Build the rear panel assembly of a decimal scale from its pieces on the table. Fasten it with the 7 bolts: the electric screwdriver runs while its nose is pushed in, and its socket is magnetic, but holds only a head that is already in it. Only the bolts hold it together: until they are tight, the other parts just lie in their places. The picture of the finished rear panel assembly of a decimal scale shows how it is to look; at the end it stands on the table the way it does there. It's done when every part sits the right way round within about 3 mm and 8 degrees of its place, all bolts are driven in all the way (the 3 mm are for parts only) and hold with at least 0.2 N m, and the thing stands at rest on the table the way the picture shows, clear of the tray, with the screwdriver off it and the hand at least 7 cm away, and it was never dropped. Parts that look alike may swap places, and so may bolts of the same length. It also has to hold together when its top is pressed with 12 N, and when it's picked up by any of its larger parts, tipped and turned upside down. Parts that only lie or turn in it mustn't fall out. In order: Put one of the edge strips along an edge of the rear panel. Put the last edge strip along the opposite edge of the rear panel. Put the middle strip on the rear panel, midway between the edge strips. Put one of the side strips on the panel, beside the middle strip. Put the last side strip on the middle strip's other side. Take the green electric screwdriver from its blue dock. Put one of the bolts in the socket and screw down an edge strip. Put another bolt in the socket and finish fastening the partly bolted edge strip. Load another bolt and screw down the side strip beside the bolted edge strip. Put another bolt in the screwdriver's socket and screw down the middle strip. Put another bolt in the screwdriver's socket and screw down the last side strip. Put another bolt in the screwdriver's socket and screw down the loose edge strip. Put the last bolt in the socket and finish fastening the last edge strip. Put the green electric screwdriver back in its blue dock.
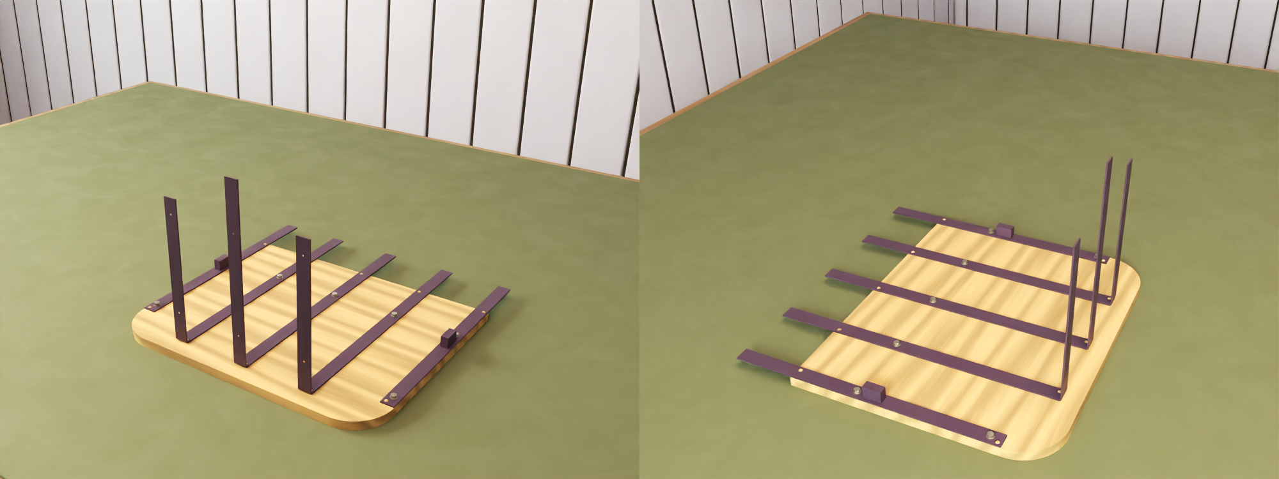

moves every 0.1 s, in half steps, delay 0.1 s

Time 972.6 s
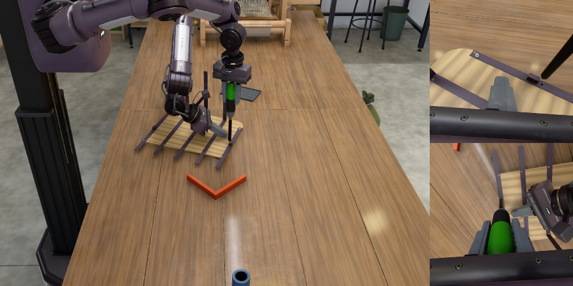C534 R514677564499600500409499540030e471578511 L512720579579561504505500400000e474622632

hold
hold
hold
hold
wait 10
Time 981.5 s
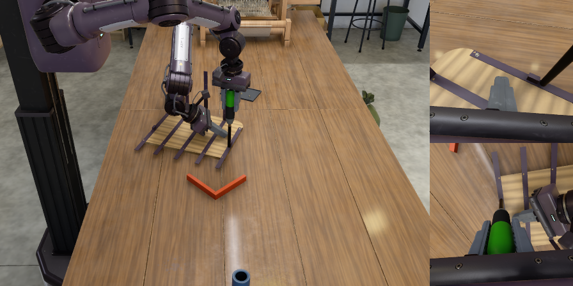C534 R514683563499600500409499540030e472581510 L512720579579561505505500400000e474622632

R498504500
hold
hold
R498504500
hold
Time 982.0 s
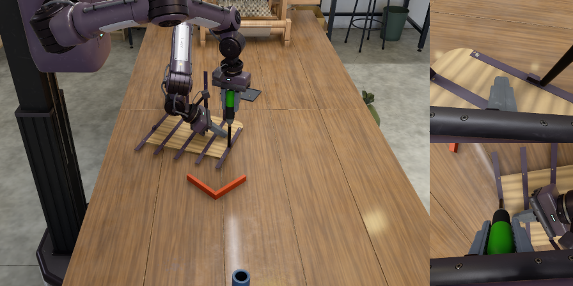C534 R514683563499600500409499540030e472581510 L512720579579561505505500400000e474622632

hold
hold
R498506500
hold
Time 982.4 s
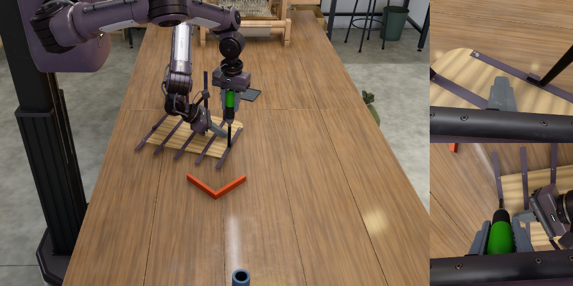C534 R514683563499600500409499540030e472581510 L512720579579561505505500400000e474622632

hold
hold
hold
hold
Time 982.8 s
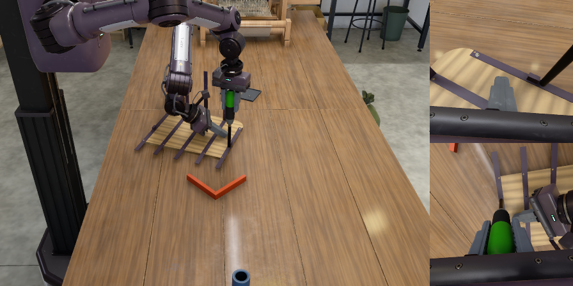C534 R514683563499600500409499540030e472581510 L512720579579561505505500400000e474622632

hold
hold
R498506500
hold
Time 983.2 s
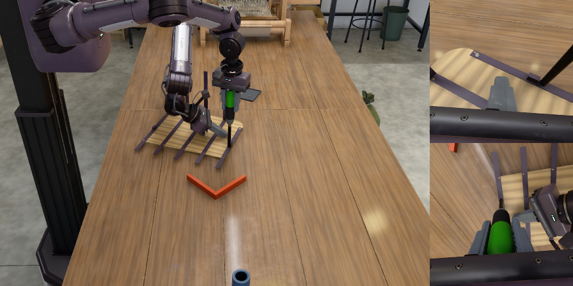C534 R514684563499600500408499540030e472581510 L512720579579561505505500400000e474622632

hold
hold
hold
R498506500
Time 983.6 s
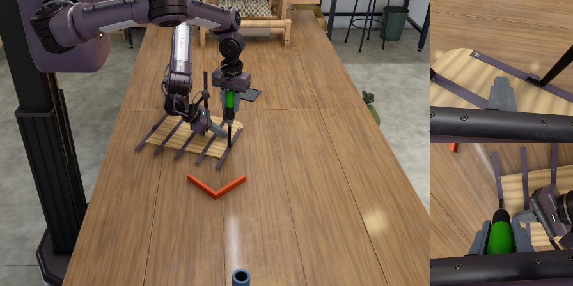C534 R514684563499600500408499540030e472582510 L512720579579561505505500400000e474622632

hold
hold
hold
R498506500
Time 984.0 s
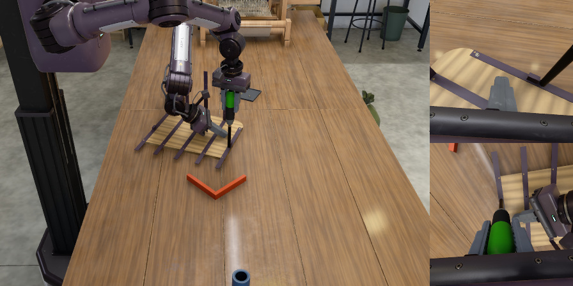C534 R514684563499600500408499540030e472582511 L512720579579561505505500400000e474622632

hold
hold
hold
R498506500
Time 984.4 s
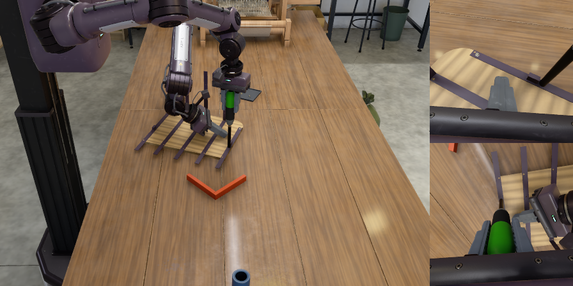C534 R514684563499600500408499540030e472582511 L512720579579561505505500400000e474622632

hold
hold
hold
hold
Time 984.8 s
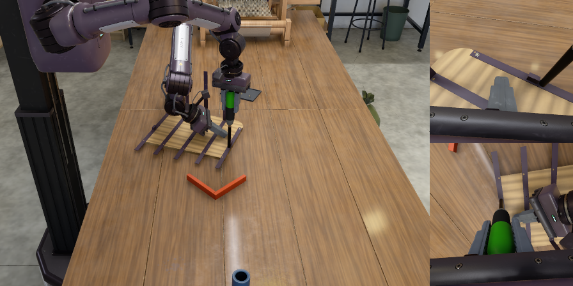C534 R514684563499600500408499540030e472582511 L512720579579561505505500400000e474622632

hold
hold
hold
hold
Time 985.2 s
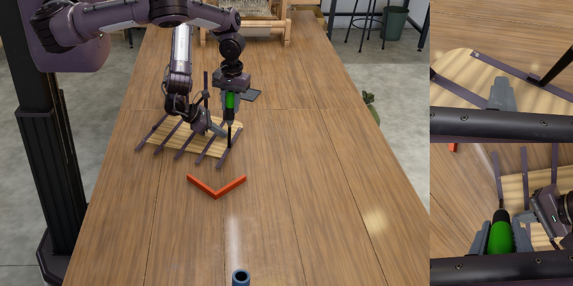C534 R514684563499600500408499540030e472582511 L512720579579561505505500400000e474622632

hold
hold
hold
hold
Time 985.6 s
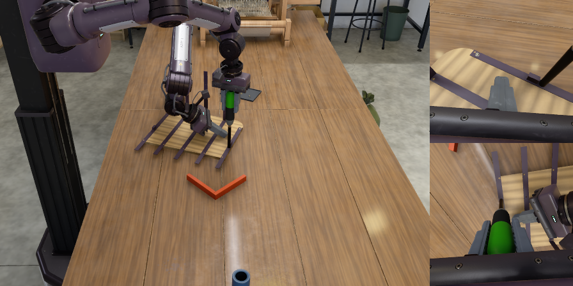C534 R514684563499600500408499540030e472582511 L512720579579561505505500400000e474622632

R498504500500500500500
hold
hold
hold
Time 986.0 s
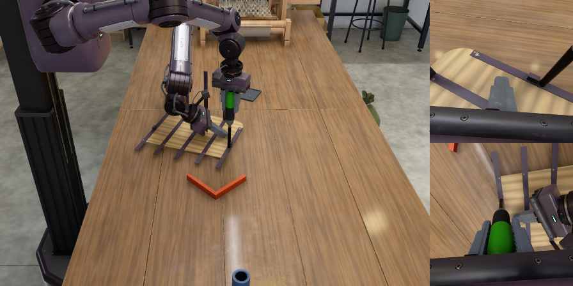C534 R514684563499600500408499540030e472582511 L512720579579561505505500400000e474622632

hold
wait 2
R498498500
R498488500
R498476500
